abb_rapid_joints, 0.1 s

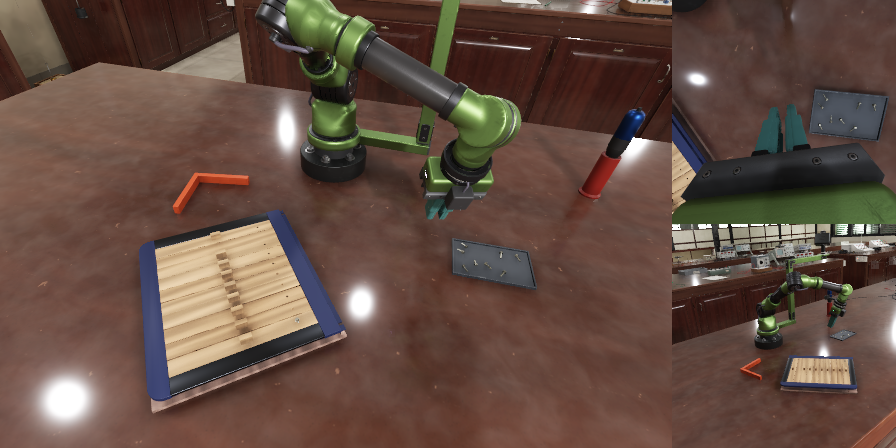R joints 4 53 71 97 -65 99 26, 252 268 109, -34 -13 -93, -33 94 -1, 11. Camera 785 231 508, -72 -20 -66, -29 96 2
MoveAbsJ [4.5,52.6,71.5,97.2,-64.8,99.3,26.3], vmax, fine, tool0;
g_MoveTo 11.1;

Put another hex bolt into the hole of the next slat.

MoveAbsJ [0.7,52.3,71.5,95.5,-64.3,90.1,48.3], vmax, fine, tool0;
